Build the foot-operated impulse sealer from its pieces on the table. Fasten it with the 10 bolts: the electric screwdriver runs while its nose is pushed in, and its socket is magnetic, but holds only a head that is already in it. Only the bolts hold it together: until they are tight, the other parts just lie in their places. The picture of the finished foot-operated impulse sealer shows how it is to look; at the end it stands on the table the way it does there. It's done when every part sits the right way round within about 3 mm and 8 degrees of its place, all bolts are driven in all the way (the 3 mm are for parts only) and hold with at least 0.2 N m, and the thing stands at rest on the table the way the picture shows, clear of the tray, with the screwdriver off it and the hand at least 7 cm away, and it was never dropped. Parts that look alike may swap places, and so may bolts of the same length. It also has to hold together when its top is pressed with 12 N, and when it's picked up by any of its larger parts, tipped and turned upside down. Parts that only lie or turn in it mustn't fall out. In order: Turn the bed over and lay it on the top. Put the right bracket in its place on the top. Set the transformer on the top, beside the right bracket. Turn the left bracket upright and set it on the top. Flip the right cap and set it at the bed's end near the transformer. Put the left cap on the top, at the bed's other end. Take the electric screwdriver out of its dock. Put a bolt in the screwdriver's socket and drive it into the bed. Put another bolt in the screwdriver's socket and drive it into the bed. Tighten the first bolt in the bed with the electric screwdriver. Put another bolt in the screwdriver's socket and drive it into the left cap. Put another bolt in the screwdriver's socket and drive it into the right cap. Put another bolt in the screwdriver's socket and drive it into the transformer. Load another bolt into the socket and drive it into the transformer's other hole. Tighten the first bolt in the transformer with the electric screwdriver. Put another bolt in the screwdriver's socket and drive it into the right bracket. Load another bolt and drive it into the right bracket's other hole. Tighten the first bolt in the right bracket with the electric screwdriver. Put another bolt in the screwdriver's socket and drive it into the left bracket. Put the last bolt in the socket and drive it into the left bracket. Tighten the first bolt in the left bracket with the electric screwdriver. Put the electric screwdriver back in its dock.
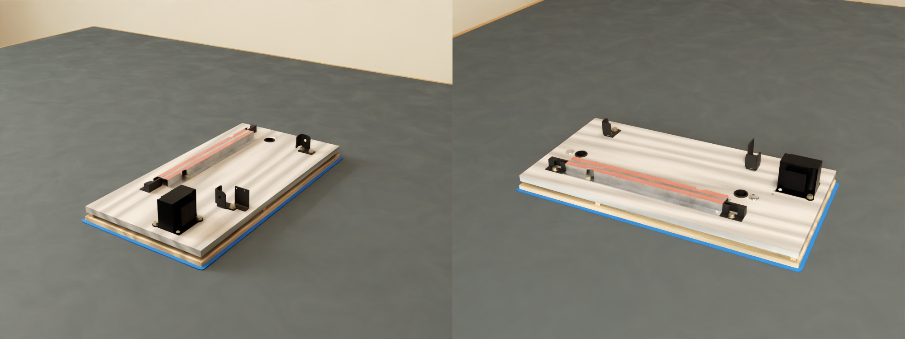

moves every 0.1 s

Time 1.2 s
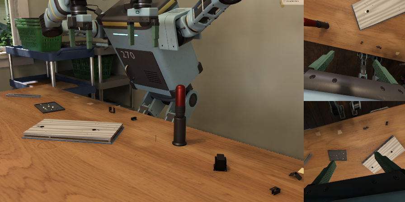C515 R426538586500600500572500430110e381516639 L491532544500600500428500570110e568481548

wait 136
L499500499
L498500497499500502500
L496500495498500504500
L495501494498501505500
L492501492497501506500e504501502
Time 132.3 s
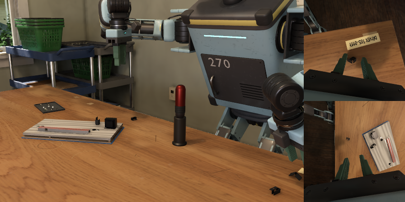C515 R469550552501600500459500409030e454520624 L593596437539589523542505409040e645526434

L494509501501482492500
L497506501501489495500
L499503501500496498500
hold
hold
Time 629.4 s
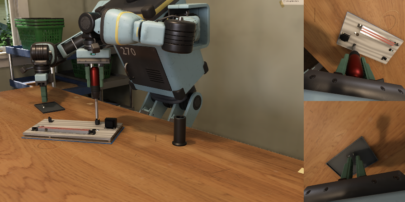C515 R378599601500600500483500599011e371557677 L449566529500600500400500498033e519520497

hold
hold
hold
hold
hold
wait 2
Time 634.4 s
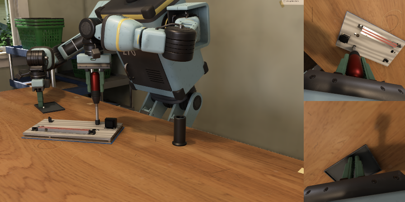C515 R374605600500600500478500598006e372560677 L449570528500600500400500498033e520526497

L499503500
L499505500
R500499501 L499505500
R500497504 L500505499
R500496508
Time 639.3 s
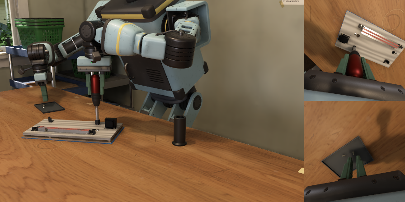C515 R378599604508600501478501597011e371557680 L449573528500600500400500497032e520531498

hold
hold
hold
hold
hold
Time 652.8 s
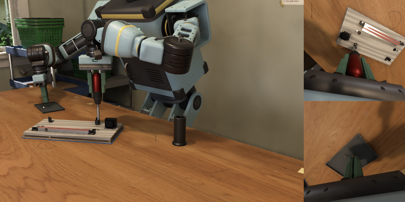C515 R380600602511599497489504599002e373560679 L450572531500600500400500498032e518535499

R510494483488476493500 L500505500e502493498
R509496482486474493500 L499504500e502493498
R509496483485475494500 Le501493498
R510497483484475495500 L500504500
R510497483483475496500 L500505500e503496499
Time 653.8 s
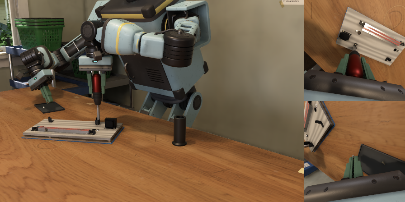C515 R391595582543583464423554533002e375563678 L450573531500600499400500498032e519530498

R509495483478478502500
R509495483478480503500
R509495482477481503500
R509496482477481504500
R509496483476483505500
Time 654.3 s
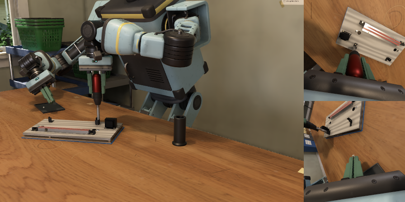C515 R396592573555567450417552479002e378568676 L450573531500600499400500498032e519530498

R509495483475484505500
R509495484475484506500
R509494483475485506500
R509494483474487507500
R508494484474488508500
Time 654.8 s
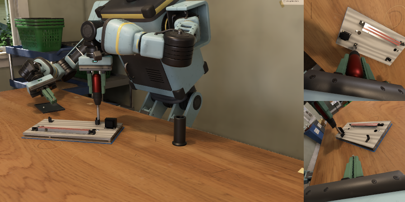C515 R401589564563547439424521438002e384575672 L450573531500600500400500498032e519530498

R507495486476490507500
R506497489482493505500
R505498493488496503500
hold
hold
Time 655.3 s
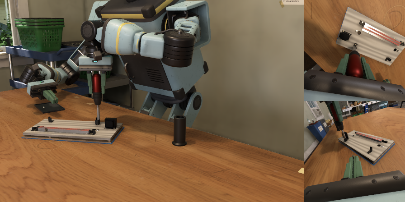C515 R403588560567536435430500429002e388579669 L450573531500600499400500498032e519530498

hold
hold
hold
R500500499500500501500
hold
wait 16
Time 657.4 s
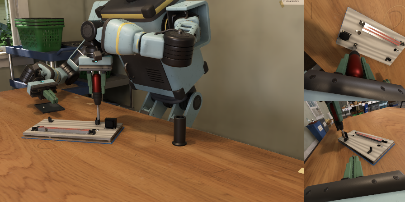C515 R403588560566536435430500429002e388579669 L450573531500600499400500498032e519530498

hold
hold
hold
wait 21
L500501500
L500497500
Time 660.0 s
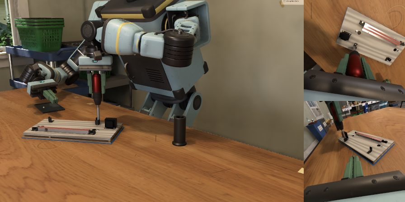C515 R403588560566536435430500429002e388579669 L450572531500600500400500498032e519530498

L500494500
L500491500
L495483503500503500500
R500500501 L488479508500506500500e485480501
L477479513500510500500e474475504
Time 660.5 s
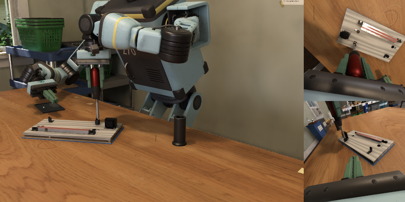C515 R403588560566537435430500429002e388579669 L448566532502600499400502503032e515525499

L465480519501514502500
L462482522501517501500e459485513
L461482522500517501500e460476516
L461482522499517501500
L460482522500517501500
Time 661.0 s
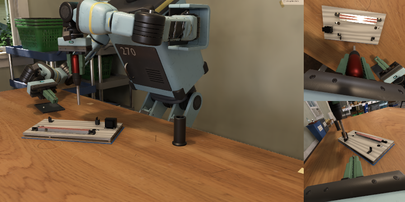C515 R403588560566536435430500429002e388579669 L428556544500600500405500532032e494514506

L461484523500517500500
L463483523500517500500
L464485523500517500500
L465489522500516501500
L471497518500511501500
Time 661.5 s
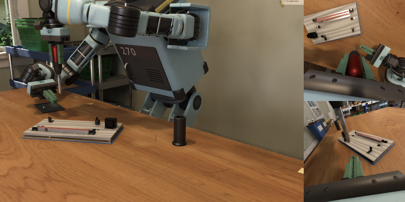C515 R403588560566537435430500429002e388579669 L408549556500600500420500560032e475509521

L482507512
L491510506
hold
L500500501500500500500
hold
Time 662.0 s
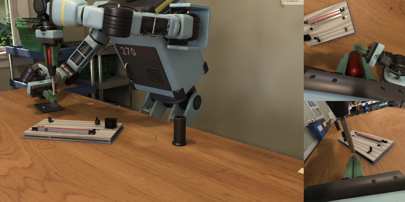C515 R403588560566536435430500429002e388579669 L402551559500600500422500563032e471510526

hold
hold
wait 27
L501501500
L501503500
L501503500
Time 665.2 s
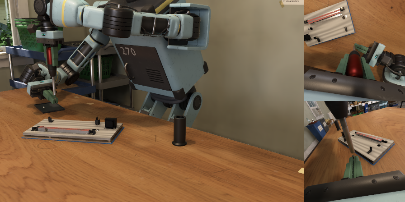C515 R403588560566536435430500429002e388580669 L403552559500600500422500563032e471510525

L501502500
L501502501
L501502501
L501502500
hold
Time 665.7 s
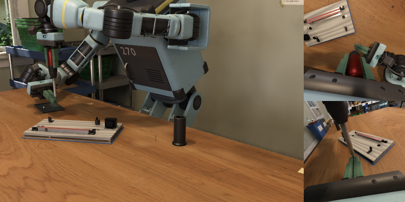C515 R403588560566536435430500429002e388580669 L403554560500600500423500563032e471511525

L500501500
hold
L500501501
hold
L500500500
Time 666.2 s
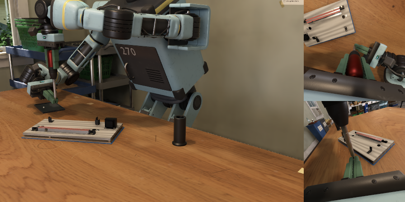C515 R403588560566536435430500429002e388580669 L403555560500600500423500563032e471512525

L500500500
hold
L500500500
L500500500
hold
L500500500
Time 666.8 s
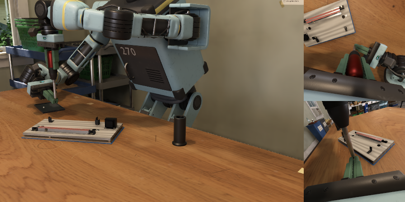C515 R403588560566536435430500429002e388580669 L403555560500600500423500563032e471512525

L500501500
hold
L500499500
R500499500
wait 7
L500500500
hold
hold
L501500500
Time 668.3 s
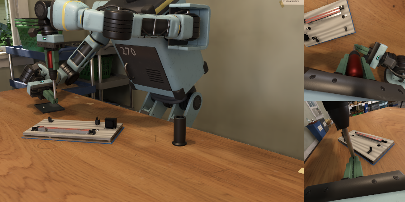C515 R403588560566537435430500429002e388579669 L403555560500600500423500563032e471512525

hold
L501500500
L501500501
L500500501
L499500501
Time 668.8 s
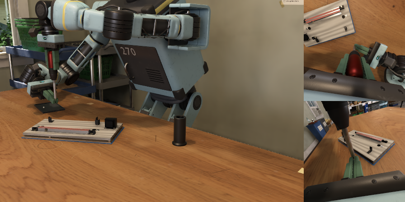C515 R403588560566537435430500429002e388579669 L403555560500600500422500563032e471512525

hold
hold
L500500499
L500500499501494500500
L501500500500486500500
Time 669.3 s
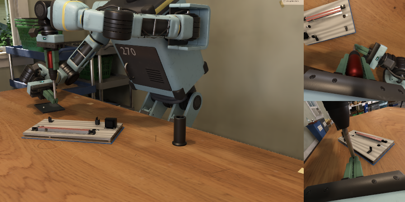C515 R403588560566537435430500429001e388579669 L403555560500600501419500558032e471512525

L501500501500482500500
L500500500500482500500
L500500500500481500500
L500500500500481500500
L500500500500481500500
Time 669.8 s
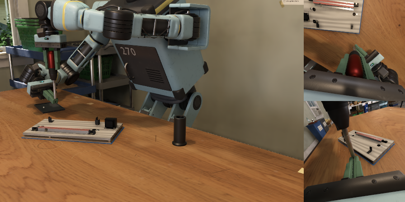C515 R403588560566537435430500429002e388579669 L403556560500600500404500526032e471512525

L500500500500481500500
L500500500500481500500
L501500500500482500500
L501500500500482500500
L500500500500481500500
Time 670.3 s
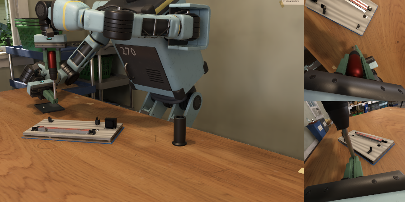C515 R403588560566537435430500429002e388579669 L403556560500600500400500491032e471512524

L500500500500481500500
L500500500500481500500
L500500500500481500500
L500500500500482500500
L500500500500482500500
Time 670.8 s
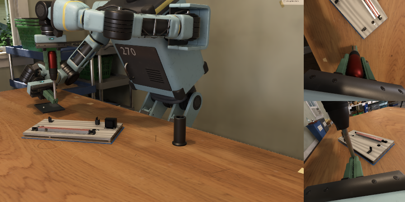C515 R403588560566537435430500429002e388579669 L403556560500600500410500457032e471512525

L500499500500481500500
L500499500500481500500
L500500500500482500500
L500500501500487500500
hold
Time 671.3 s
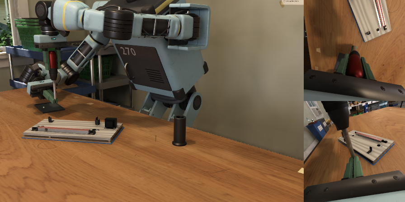C515 R403588560566537435430500429001e388579669 L403556560500600500427500432032e471512525

hold
hold
hold
L500500500500500500500
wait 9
R500500500500500500515
R500500500500500500508
hold
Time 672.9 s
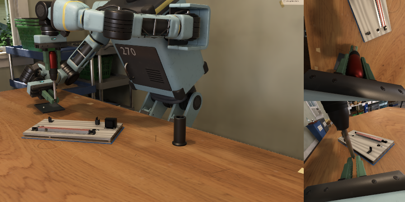C515 R403588560566537435430500429013e388579669 L403556560500600500427500432032e471512525

hold
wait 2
R499500501
R493498507
R487497514502501501500 L500498499
R485501518511502503500 L500494497500504500500
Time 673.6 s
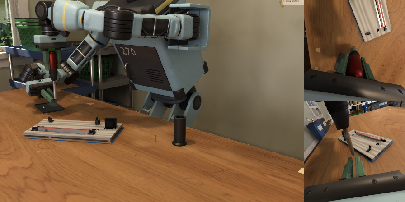C515 R400587563566538435429500429009e387578672 L403556560500600500427500432032e471512525

R486506520519504505500 L501491492500508500500
R487509521523506506500 L501498483500516500500
R488510522525507507500 L502509476500523500500
R488510522525508508500 L503515473500527500500
R487509522524509508505 L503514473500528500500
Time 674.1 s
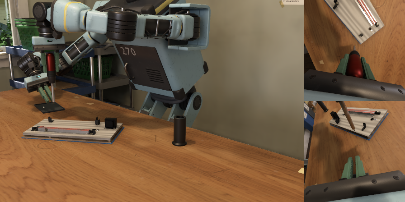C515 R393592574553569450421519442009e377568676 L404558550500600500408500460032e475513521

R487508522524510509500 L502513474500527500500
R487507522523511510497 L502514476499525500500
R487507522522511511500 L502515482499518500500
R487507523522512512500 L501513490500510500500
R487506522521512513500 L500507496500504500500
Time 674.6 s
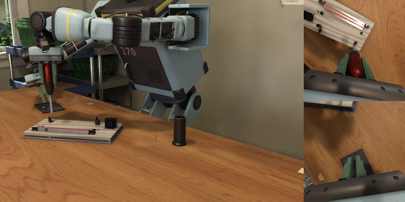C515 R386596587529593477407521470011e372560675 L405566539500600500400500497032e479518517

R487506522520513513500
R487505521518513513500 L500499500500501500500
R488504520517512514500
R491503516513509511500e493489493
R493503511509506508500e492485496
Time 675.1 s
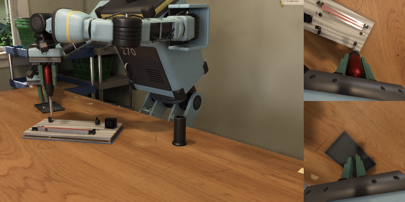C515 R379599597503600504400504496011e369556671 L405566539500600500400500499032e479518517

R495501507505503504500 L500499501
hold
hold
hold
hold
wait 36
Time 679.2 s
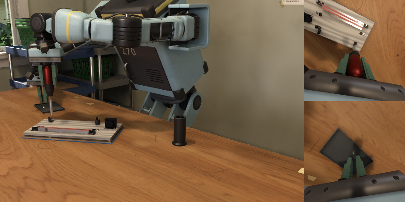C515 R378599599500600509400500498011e368553670 L405566539500600500400500499032e479518517

hold
hold
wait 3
R500504500500498500500 L500503500
R500510500500495500500 L500507500
R500513500500493500500 L500508499
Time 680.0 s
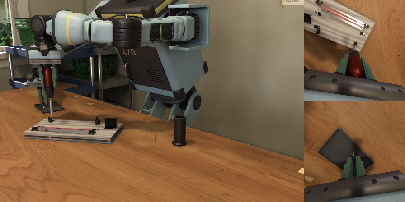C515 R378602599500600509400500494011e368554670 L405569539500600500400500499032e479519517

R499512500500494501500 L500505499
R500509500500496501500 L500503500
R500506500 L500502501
R500503500 L500501501
hold
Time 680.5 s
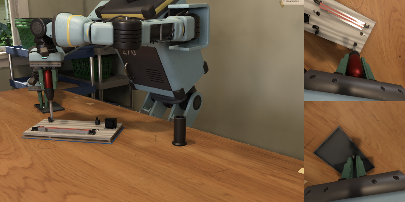C515 R378605599498600509401499489011e369555670 L405570539500600500400500499032e479520517

L500500500
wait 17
R500501500500500500497
L499500500
R500501500500500500497 L499502499
L499504499
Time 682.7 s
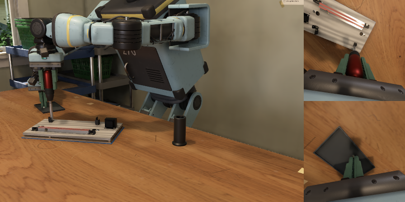C515 R378605599499600509401500488002e369555670 L405571539500600500400500499032e479520517

R499501500500500500497 L500506500
L500506500
L500505499
R499501500500500500504 L500504499
hold
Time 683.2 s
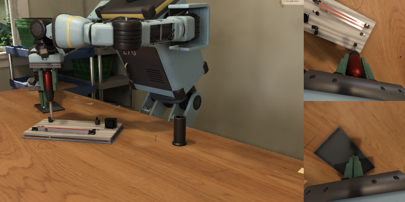C515 R378605599499600508401500488002e369555671 L405571539500600500400500499032e478521517

L500504500
hold
hold
hold
hold
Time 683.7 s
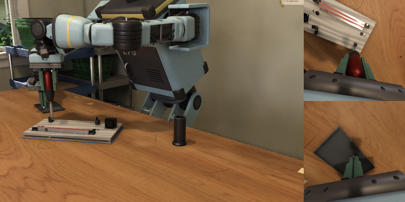C515 R378605599499600508401500488002e369555671 L405571539500600500400500499032e479521517

hold
hold
hold
hold
hold
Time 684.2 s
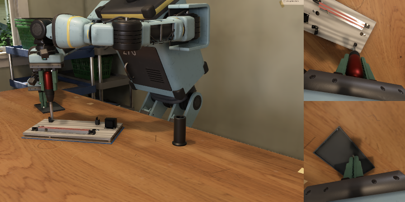C515 R378605599499600508401500488002e369555671 L405572539500600500400500499032e479521517

hold
hold
hold
hold
R500501500
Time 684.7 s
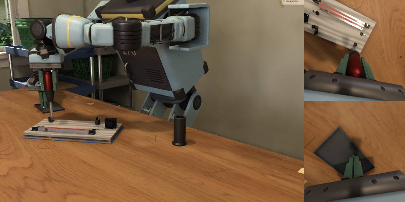C515 R378605599499600508401500488002e369555671 L405572539500600500400500499032e479521517

hold
hold
hold
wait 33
R500499500 L499502500
R501491498499499498500 L499498499
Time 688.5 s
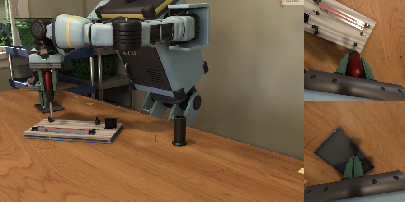C515 R378604599499600508401500488002e369555671 L405571539501600500400501499032e478521517

R503482495496498496500 L500493500
R509483486490494491500 L500484502500502501500
R515490477484489486500 L500474506500507501500
R518494473480487483500 L500472515500516500500
R519494471478488483500 L500472523500524500500
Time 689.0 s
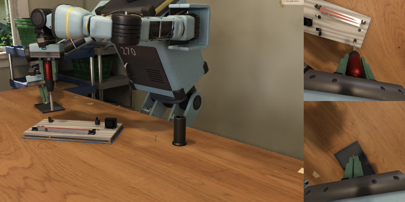C515 R385598588522596485406516470002e369555673 L405561543500600500401500516032e478516518

R519493471477488485500e508514506 L500472526500528500500
R518492472477488486500 L500473525500528499500
R518491472476489487500 L499475525500528500500
R518491473475490487500 L498481524500525500500
R518492474474491488500 L495495519500516500500
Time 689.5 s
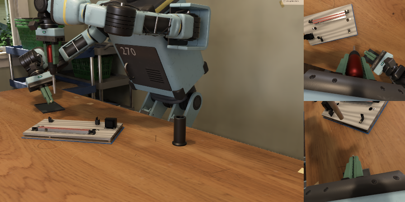C515 R395593573550573454420519443002e374563675 L404549557500600500421500561032e473509523

R516492475474492489500 L492507513500506500500
R516491474473493490500 L494508506
R515490475474494491500
R513492481479496493500
R508494487486497496500
